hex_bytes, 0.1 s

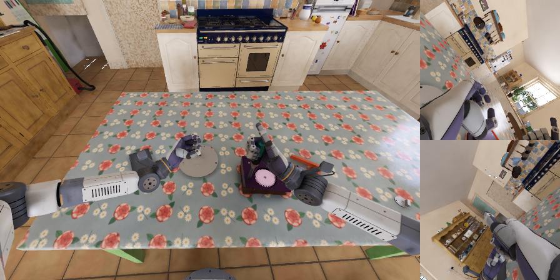R 91 359 306, -99 -14 -2, 0 -18 98, 0, tips 67 94 79, 22 41 71, 5 36 67, -11 34 65, -27 36 67. L -27 438 392, 98 -17 6, 6 0 -100, 5, tips 18 -33 107, 18 -61 108, 7 -43 74, -10 -40 66, -21 -39 60. Base. Camera 1390, 0 73 68, 100 0 0

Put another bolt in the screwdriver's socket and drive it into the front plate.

800800800800800800FFF800800800800800800800800800800800800800800800800800800800800800F36800800800800800800800800800800800800800800800800800800
